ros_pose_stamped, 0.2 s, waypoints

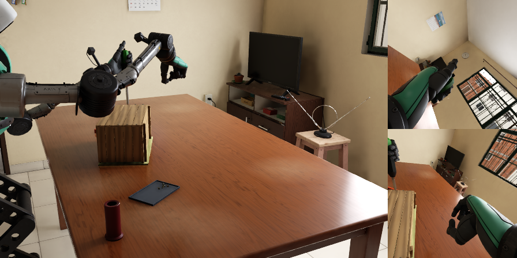R 659 93 307, -2 32 -95, 83 53 17, 0, tips 17 37 106, 18 58 108, 6 43 74, -10 40 66, -21 39 60. L 635 408 375, 94 -25 23, -22 -96 -15, 0, tips 67 -95 79, 21 -37 82, 6 -28 71, -11 -29 70, -29 -44 76. Base. Camera 156 -1243 582, 39 87 -30, 91 -41 0
right_pose: {position: {x: 0.6591, y: 0.0932, z: 0.3074}, orientation: {x: -0.462, y: -0.872, z: -0.141, w: 0.084}}
right_gripper: {position: 0.0000}
right_thumb: {thumb_x: 0.0174, thumb_y: 0.0367, thumb_z: 0.1065}
right_index: {index_x: 0.0183, index_y: 0.0582, index_z: 0.1078}
right_middle: {middle_x: 0.0061, middle_y: 0.0434, middle_z: 0.0739}
right_ring: {ring_x: -0.0098, ring_y: 0.0401, ring_z: 0.0660}
right_little: {little_x: -0.0210, little_y: 0.0388, little_z: 0.0598}
left_pose: {position: {x: 0.6353, y: 0.4077, z: 0.3746}, orientation: {x: 0.606, y: -0.126, z: 0.784, w: 0.043}}
left_gripper: {position: 0.0000}
left_thumb: {thumb_x: 0.0666, thumb_y: -0.0947, thumb_z: 0.0790}
left_index: {index_x: 0.0213, index_y: -0.0368, index_z: 0.0817}
left_middle: {middle_x: 0.0055, middle_y: -0.0280, middle_z: 0.0707}
left_ring: {ring_x: -0.0105, ring_y: -0.0290, ring_z: 0.0704}
left_little: {little_x: -0.0286, little_y: -0.0435, little_z: 0.0756}
base: {forward: 0.0000, left: 0.0000, turn_left: 0.000}

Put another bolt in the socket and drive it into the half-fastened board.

right_pose: {position: {x: 0.6587, y: 0.0932, z: 0.3077}, orientation: {x: -0.462, y: -0.872, z: -0.141, w: 0.084}}
right_thumb: {thumb_x: 0.0174, thumb_y: 0.0369, thumb_z: 0.1065}
right_index: {index_x: 0.0182, index_y: 0.0578, index_z: 0.1076}
right_middle: {middle_x: 0.0060, middle_y: 0.0439, middle_z: 0.0733}
right_ring: {ring_x: -0.0099, ring_y: 0.0401, ring_z: 0.0660}
right_little: {little_x: -0.0207, little_y: 0.0387, little_z: 0.0598}
left_pose: {position: {x: 0.6333, y: 0.4089, z: 0.3739}, orientation: {x: 0.611, y: -0.128, z: 0.780, w: 0.041}}
left_thumb: {thumb_x: 0.0640, thumb_y: -0.0956, thumb_z: 0.0798}
left_index: {index_x: 0.0213, index_y: -0.0365, index_z: 0.0792}
left_middle: {middle_x: 0.0055, middle_y: -0.0303, middle_z: 0.0656}
left_ring: {ring_x: -0.0106, ring_y: -0.0304, ring_z: 0.0665}
left_little: {little_x: -0.0287, little_y: -0.0433, little_z: 0.0747}
base: {forward: -0.0002, left: 0.0000, turn_left: 0.000}
